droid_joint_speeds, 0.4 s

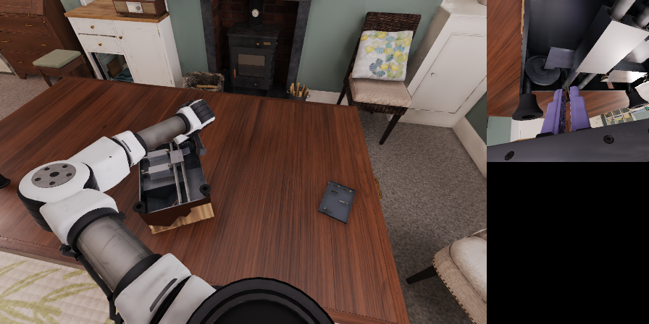R joints -71 93 102 94 129 78 89, 794 355 136, 29 57 -77, -87 49 4, 8. Torso joints 653. Base. Head 11 48. Camera 247 15 683, 66 13 -74, 19 -98 0

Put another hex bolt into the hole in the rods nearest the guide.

[0.00, -0.01, 0.01, 0.00, 0.01, -0.01, -0.01, 1.00, 0.000, 0.000, 0.000, 0.000, 0.00, 0.00]
